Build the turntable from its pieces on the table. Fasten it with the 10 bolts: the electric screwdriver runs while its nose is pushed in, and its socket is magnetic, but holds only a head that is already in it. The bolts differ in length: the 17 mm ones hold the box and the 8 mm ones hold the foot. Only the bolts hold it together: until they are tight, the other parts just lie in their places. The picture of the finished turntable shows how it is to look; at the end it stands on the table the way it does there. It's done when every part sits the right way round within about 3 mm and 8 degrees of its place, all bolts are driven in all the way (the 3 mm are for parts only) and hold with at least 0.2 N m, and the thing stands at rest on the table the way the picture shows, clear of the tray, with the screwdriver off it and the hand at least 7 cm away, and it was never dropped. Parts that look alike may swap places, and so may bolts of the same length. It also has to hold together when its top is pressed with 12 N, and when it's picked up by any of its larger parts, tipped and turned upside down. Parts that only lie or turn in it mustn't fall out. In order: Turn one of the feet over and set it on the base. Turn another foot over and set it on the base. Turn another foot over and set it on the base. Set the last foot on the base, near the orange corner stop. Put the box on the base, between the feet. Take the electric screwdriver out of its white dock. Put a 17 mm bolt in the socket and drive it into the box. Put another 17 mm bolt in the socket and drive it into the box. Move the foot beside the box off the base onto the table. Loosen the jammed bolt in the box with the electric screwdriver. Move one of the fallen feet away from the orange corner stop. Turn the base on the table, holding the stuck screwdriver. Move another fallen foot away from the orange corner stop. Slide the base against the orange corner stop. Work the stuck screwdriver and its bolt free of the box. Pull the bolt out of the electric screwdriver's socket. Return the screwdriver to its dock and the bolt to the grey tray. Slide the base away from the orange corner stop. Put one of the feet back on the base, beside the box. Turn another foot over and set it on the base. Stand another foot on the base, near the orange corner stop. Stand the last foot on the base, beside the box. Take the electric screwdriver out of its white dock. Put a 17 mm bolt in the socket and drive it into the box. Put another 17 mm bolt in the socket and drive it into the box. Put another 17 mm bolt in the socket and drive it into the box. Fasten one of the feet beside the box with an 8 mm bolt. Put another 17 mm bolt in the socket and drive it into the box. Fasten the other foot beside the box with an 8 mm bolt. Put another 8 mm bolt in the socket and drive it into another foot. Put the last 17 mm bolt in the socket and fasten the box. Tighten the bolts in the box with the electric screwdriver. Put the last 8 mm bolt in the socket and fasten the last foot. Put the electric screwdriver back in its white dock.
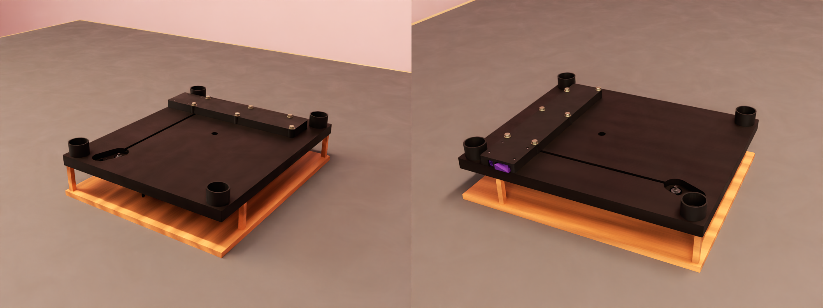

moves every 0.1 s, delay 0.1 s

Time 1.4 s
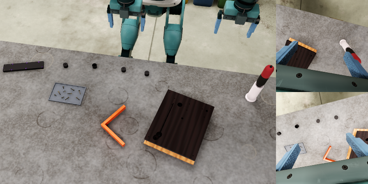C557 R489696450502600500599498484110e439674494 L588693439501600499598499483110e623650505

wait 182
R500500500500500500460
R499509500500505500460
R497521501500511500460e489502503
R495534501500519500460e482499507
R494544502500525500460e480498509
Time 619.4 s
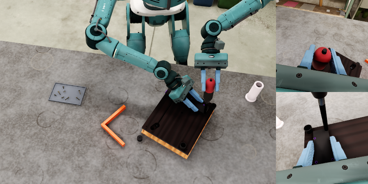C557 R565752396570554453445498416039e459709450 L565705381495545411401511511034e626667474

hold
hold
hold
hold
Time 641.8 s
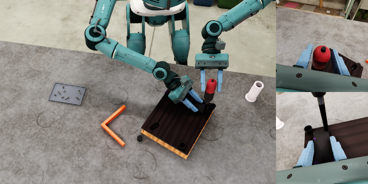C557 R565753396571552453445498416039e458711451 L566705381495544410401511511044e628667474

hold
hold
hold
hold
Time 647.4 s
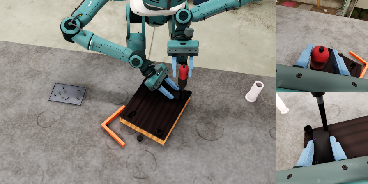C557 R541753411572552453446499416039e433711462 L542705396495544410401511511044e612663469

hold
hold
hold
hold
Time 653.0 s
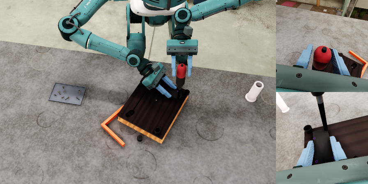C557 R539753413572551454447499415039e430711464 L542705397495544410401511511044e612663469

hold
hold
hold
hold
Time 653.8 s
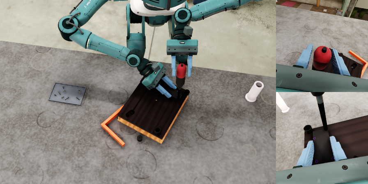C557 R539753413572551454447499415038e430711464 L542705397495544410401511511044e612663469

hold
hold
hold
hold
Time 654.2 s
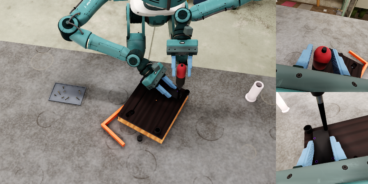C557 R539753413572551454447499415038e430711464 L542705397495544410401511511044e612663469

hold
hold
hold
hold
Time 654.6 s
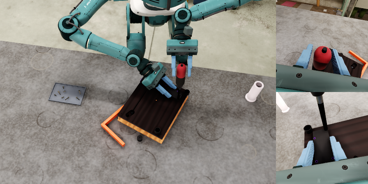C557 R539753413572551454447499415038e430711464 L542705397495544410401511511044e612663469

hold
hold
hold
hold
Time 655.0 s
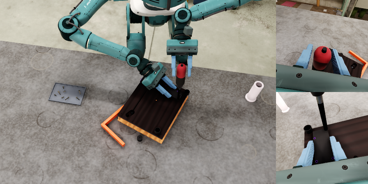C557 R539753413572551454447499415038e430711464 L542705397495544410401511511044e612663469

hold
hold
hold
hold
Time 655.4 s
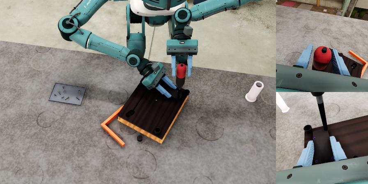C557 R539753413572551454447499415038e430711464 L542705397495544410401511511044e612663469

hold
hold
hold
hold
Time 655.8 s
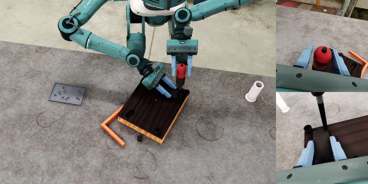C557 R538753413572551454447499415038e430711464 L542705397495544410401511511044e612663469

hold
hold
hold
hold
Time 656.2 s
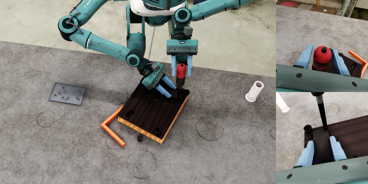C557 R538753413572551454447499415038e430711464 L542705397495544410401511511044e612663469

hold
hold
hold
hold
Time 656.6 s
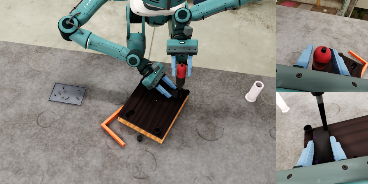C557 R538753413572551454447499415038e430711464 L542705397495544410401511511044e612663469

hold
hold
R498503499
R500503499501502501514
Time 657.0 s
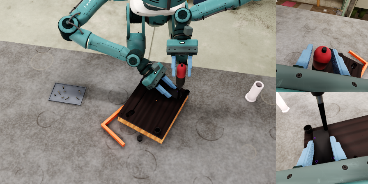C557 R538753413572552454447499415038e430711464 L542705397495544410401511511044e612663469

R500503498
R500502498500501501500
hold
hold
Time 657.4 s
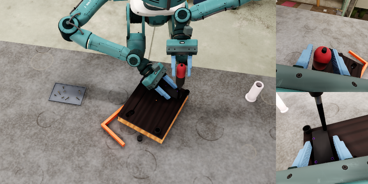C557 R538753412571552453446498416052e430712464 L542705397495544410401511511044e612663469

R499495501e499492499
R497487501501500501460
R493483494502500503460
R488487485503499505464
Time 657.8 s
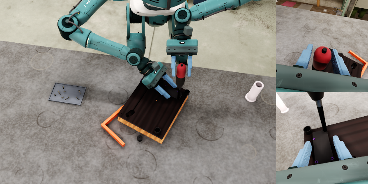C557 R538749412571553453446499416043e430706463 L542705397495544410401511511044e612663469

R484492476504499508500
R482496470505499509500
R483499469506499510500
R484500470506499510500
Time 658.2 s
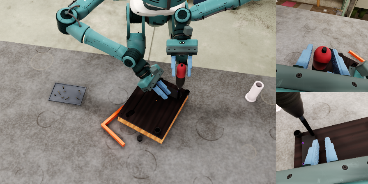C557 R530746401564564458447498415012e433697460 L542705397495544410401511511044e612663469

R490503473505499507500
R497507477503499505500
R504510482
R509510485500500501500
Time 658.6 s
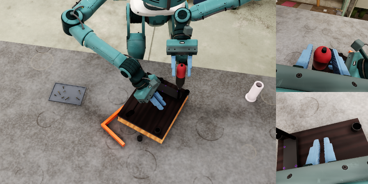C557 R527748391558573464449498414011e438697457 L542705397495544410401511511044e612663469

R508510489
R506508493
R502506497
R500505499
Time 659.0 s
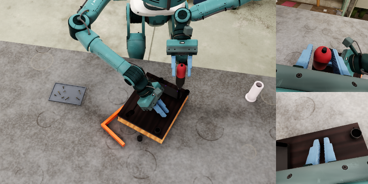C557 R530752386558573464449498414011e444700454 L542705397495544410401511511044e612663469

R499506500
R499505500
R499506500
hold
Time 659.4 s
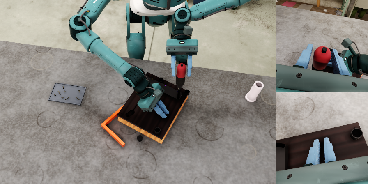C557 R530753386558573463449498414011e444701454 L542705397495544410401511511044e612663469

hold
hold
hold
hold
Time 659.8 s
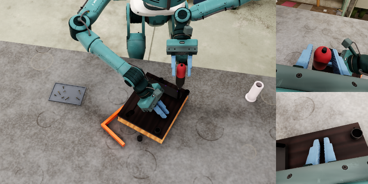C557 R530753386558573463449498414011e444701454 L542705397495544410401511511044e612663469

hold
hold
hold
hold
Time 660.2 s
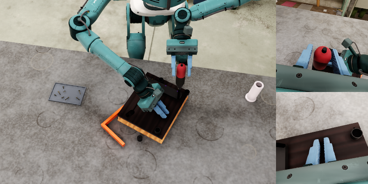C557 R530753386558572463449498414011e444701454 L542705397495544410401511511044e612663469

hold
hold
hold
hold
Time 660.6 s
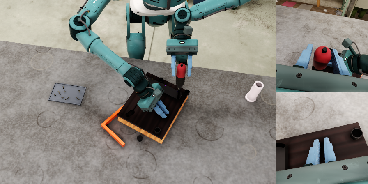C557 R530753386558572463449498414011e444701454 L542705397495544410401511511044e612663469

hold
hold
hold
hold
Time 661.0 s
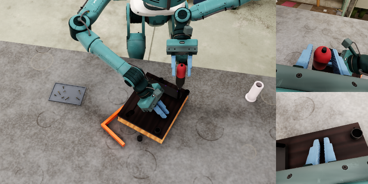C557 R530753386558572463449498414011e444701454 L542705397495544410401511511044e612663469

hold
hold
L500501499501499500500
L501501499502494501500
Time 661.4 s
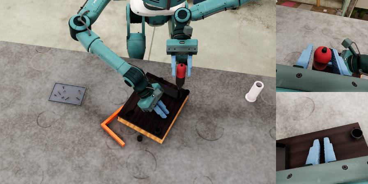C557 R530753386558572463449498414011e444701454 L542705397495544410401511511044e612663469

L502502498502489502500
L503503498502488503500
L503502498502491503500
L502501499501495501500
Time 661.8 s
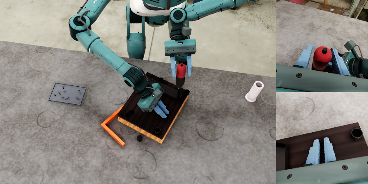C557 R530753386558572463449498414011e444701454 L543706397506547412400508498044e607663468

hold
hold
L500500499500500500466
hold
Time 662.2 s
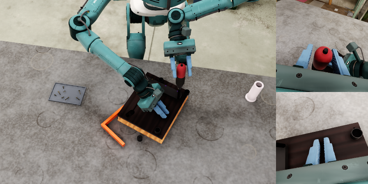C557 R530753386558572463449498414011e444701454 L543706397509547412400507494044e606663467

hold
hold
hold
hold
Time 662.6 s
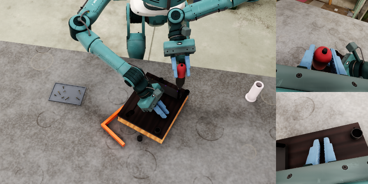C557 R530753386558572463449498414011e444701454 L543706397509547412400507494035e606663467

hold
hold
hold
hold
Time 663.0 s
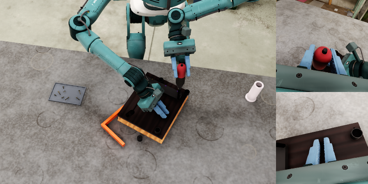C557 R530753386558572463449498414011e444701454 L543706397509548412400507494035e606663467

hold
hold
hold
hold
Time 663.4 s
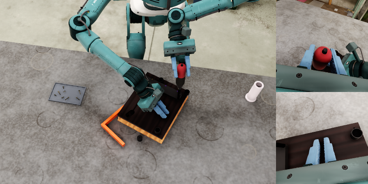C557 R530753386558572463449498414011e444701454 L543706397509548412400507494035e606663467

hold
hold
hold
hold
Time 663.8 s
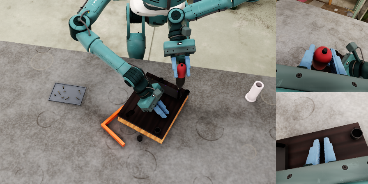C557 R530753386558572463449498414011e444701454 L543706397509548412400507494035e606663467

hold
hold
hold
hold
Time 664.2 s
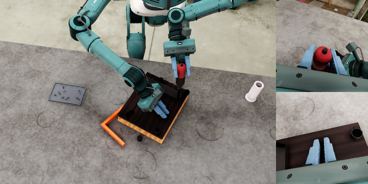C557 R530753386558572463449498414011e444701454 L543706397509548412400507494035e606663467

hold
hold
hold
hold
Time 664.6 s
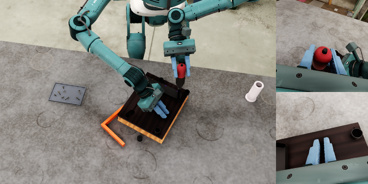C557 R530753386558572463449498414011e444701454 L543706397509548412400507494035e606663467

hold
hold
hold
hold
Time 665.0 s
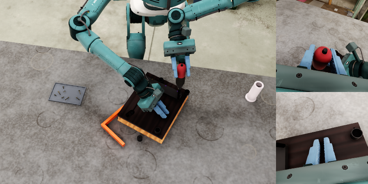C557 R530753386558572463449498414011e444701454 L543706397509548412400507494035e606663467

hold
hold
hold
hold
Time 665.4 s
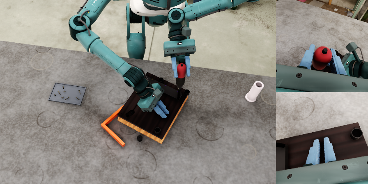C557 R530753386558572463449498414011e444701454 L543706397509548412400507494035e606663467

hold
hold
hold
hold
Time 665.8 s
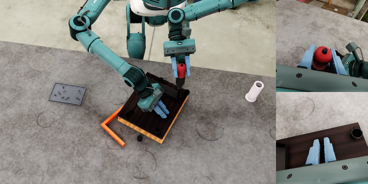C557 R530753386558572463449498414011e444701454 L543706397509548412400507494035e606663467

hold
hold
hold
hold
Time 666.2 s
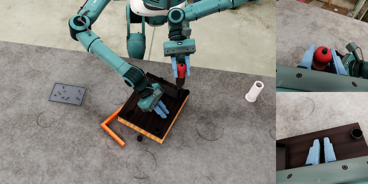C557 R530753386558572463449498414011e444701454 L543706397509548412400507494035e606663467

hold
hold
hold
hold
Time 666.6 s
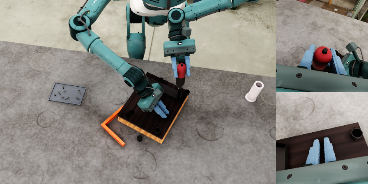C557 R530753386558572463449498414011e444701454 L543706397509548412400507494035e606663467

hold
hold
hold
hold
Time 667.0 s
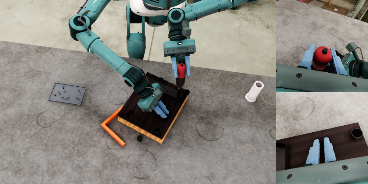C557 R530753386558572463449498414011e444701454 L543706397509548412400507494035e606663467

hold
hold
hold
hold
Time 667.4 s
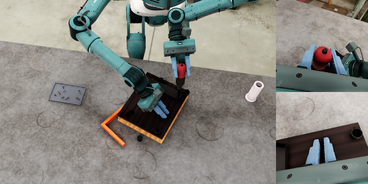C557 R530753386558572463449498414011e444701454 L543706397509548413400507494035e606663467

hold
hold
hold
hold
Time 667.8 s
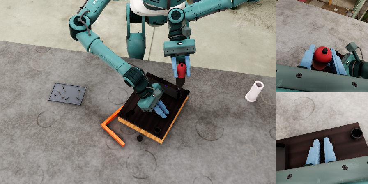C557 R530753386558572463449498414011e444701454 L543706397509548412400507494035e606663467

R499507500 L500501499
R500508500
R500509500 L499501499
R500510500 L499502499
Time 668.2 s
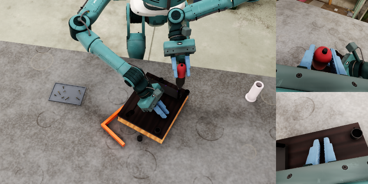C557 R530753386558572463449498414012e444701454 L543706397509548413400507494035e606663467

R500511500 L498502499
hold
hold
hold
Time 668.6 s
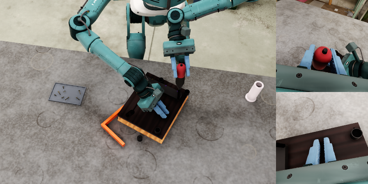C557 R530753386559572463449498414012e444701454 L543706397509547412400507494035e606663467

hold
hold
hold
hold
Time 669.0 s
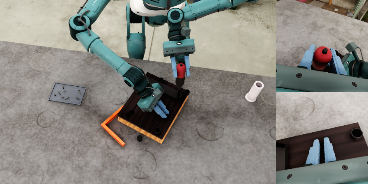C557 R530753386559572463449498414012e444701454 L542706397509547412400507494035e606663467

hold
hold
hold
hold
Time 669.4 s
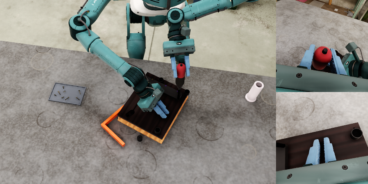C557 R530753386559572463449498414012e444701454 L542706397509547412400507494035e606663467

hold
hold
hold
hold
